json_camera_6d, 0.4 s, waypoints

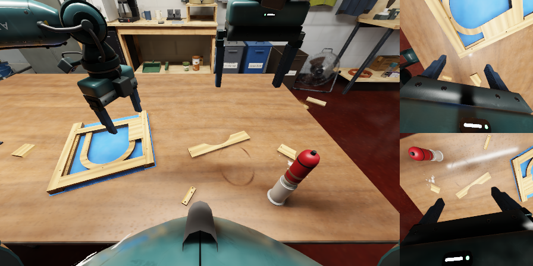R 98 -108 301, -1 72 69, -100 -1 -1, 110. L -200 -42 401, 0 72 69, 36 -64 67, 89. Base. Head 0 44. Camera 425, 0 -72 -69
{"right": {"position": [0.098, -0.108, 0.301], "rotation": [0.000, 0.693, -0.721, -1.000, -0.006, -0.005], "gripper": 0.110}, "left": {"position": [-0.200, -0.042, 0.401], "rotation": [-0.933, -0.252, 0.258, 0.360, -0.645, 0.674], "gripper": 0.089}, "base": [0.000, 0.000, 0.000], "head": [0.001, 0.767]}

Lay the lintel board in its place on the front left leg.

{"right": {"position": [0.158, -0.067, 0.325], "rotation": [-0.001, 0.692, -0.722, -1.000, -0.005, -0.004], "gripper": 0.110}, "left": {"position": [-0.118, -0.027, 0.433], "rotation": [-0.990, -0.096, 0.104, 0.141, -0.684, 0.716], "gripper": 0.077}, "base": [0.000, 0.000, 0.000], "head": [0.002, 0.767]}
